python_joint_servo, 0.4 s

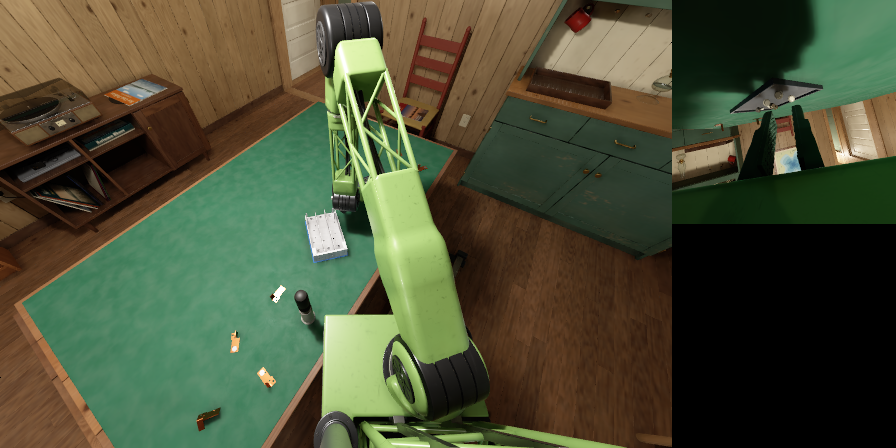R joints -16 56 135 -150 65 6, 781 102 36, 79 -23 -57, 27 96 -1, 21. Torso joints 663. Base. Head 0 54. Camera 13 195 815, 59 0 -81, 0 -100 0
arm.servo_j([-0.286, 0.972, 2.363, -2.622, 1.134, 0.098])
arm.gripper.move(0.021)
torso.move(0.663)
base.move(0.000, 0.000, 0.000)
head.move(-0.001, 0.944)

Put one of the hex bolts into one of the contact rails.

arm.servo_j([-0.276, 0.975, 2.374, -2.684, 1.144, 0.110])
